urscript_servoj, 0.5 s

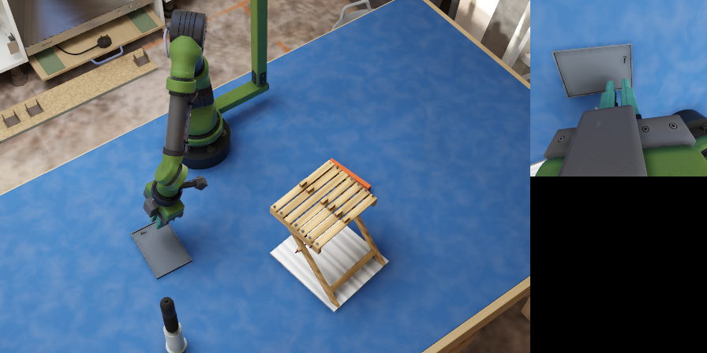R joints 18 13 -23 130 -27 48 44, 193 -229 74, -19 -16 -97, -98 -4 20, 12. Camera 1139 -574 1605, -48 33 -81, 57 82 0
servoj([0.3143, 0.2311, -0.4084, 2.2675, -0.4635, 0.8416, 0.7685])
rq_move(222)

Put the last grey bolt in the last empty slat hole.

servoj([0.5387, 0.3062, -0.4382, 2.3519, -0.1666, 0.4362, 0.7628])
